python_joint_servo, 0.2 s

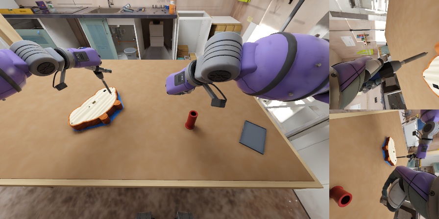R joints 114 44 -81 125 58 -70 -12, 507 -63 961, 56 -28 -78, 15 96 -24, 0, tips 17 40 106, 19 51 107, 6 43 71, -10 41 63. L joints 117 68 -91 97 58 -22 -33, 672 318 991, 77 33 -54, -42 90 -6, 0, tips 64 -97 79, 21 -30 74, 5 -28 62, -11 -27 54. Torso joints 375. Base. Head 0 50. Camera 180 0 1250, 64 0 -77, 0 -100 0
right.servo_j([1.996, 0.762, -1.420, 2.185, 1.015, -1.214, -0.218])
right.gripper.move(0.000)
right.move_thumb(0.017, 0.040, 0.106)
right.move_index(0.019, 0.051, 0.107)
right.move_middle(0.006, 0.043, 0.071)
right.move_ring(-0.010, 0.041, 0.063)
left.servo_j([2.034, 1.182, -1.590, 1.700, 1.011, -0.384, -0.576])
left.gripper.move(0.000)
left.move_thumb(0.064, -0.097, 0.079)
left.move_index(0.021, -0.030, 0.074)
left.move_middle(0.005, -0.028, 0.062)
left.move_ring(-0.011, -0.027, 0.054)
torso.move(0.375)
base.move(0.000, 0.000, 0.000)
head.move(0.000, 0.871)

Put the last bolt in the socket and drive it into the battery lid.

right.servo_j([1.979, 0.848, -1.381, 2.229, 1.006, -1.233, -0.107])
right.move_thumb(0.018, 0.040, 0.106)
right.move_index(0.019, 0.049, 0.106)
right.move_ring(-0.010, 0.041, 0.062)
left.servo_j([1.935, 1.219, -1.524, 1.684, 0.748, -0.380, -0.447])
left.move_thumb(0.064, -0.096, 0.079)
left.move_index(0.021, -0.031, 0.067)
left.move_middle(0.005, -0.031, 0.058)
left.move_ring(-0.011, -0.030, 0.050)
